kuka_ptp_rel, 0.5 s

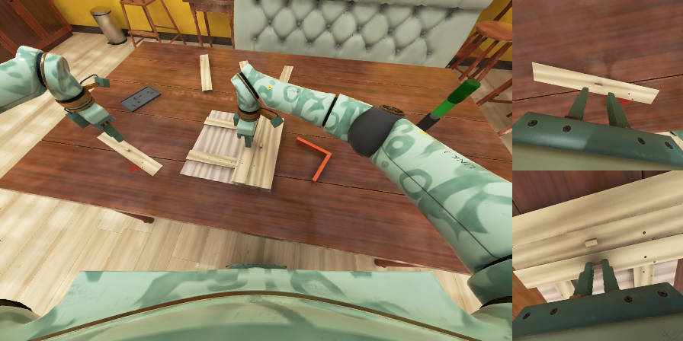R joints 83 2 -81 64 -144 105 130, 559 24 38, 1 4 -100, -98 22 0, 17. L joints 92 61 -90 75 -122 97 -48, 551 460 77, 0 0 -100, -54 -84 0, 34. Torso joints 244. Base. Head 0 60. Camera 174 0 500, 50 0 -87, 0 -100 0

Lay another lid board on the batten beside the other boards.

R: PTP_REL {A1 -0.21, A2 0.17, A3 -0.36, A4 -0.07, A5 -0.18, A6 -0.15, A7 -0.05}
R: GRIP(9.9)
